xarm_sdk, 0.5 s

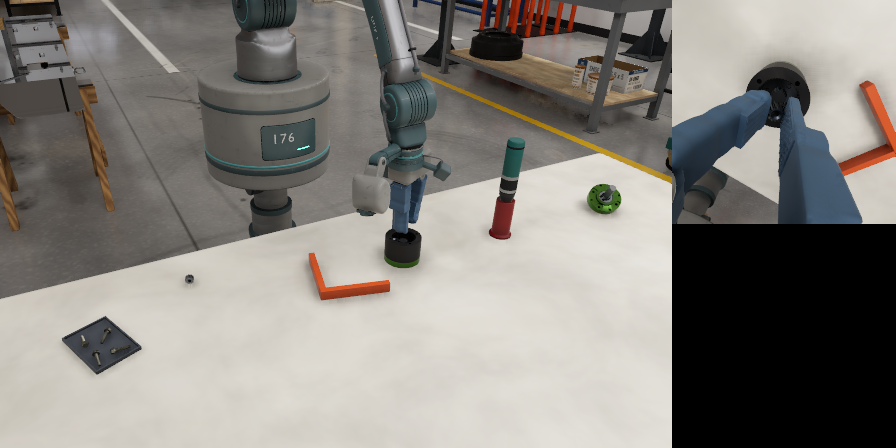R 595 54 84, -3 5 -100, 40 -91 -5, 15. Base. Camera 1380 -499 635, -77 40 -50, 46 89 1
arm.set_servo_cartesian([595.0, 53.8, 84.2, -176.9, 0.4, 23.8])
arm.set_gripper_position(139)
base.move(0.0, 0.0, 0.0)

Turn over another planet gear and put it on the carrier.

arm.set_servo_cartesian([590.6, 68.1, 71.6, -176.2, 0.4, 23.3])
arm.set_gripper_position(89)
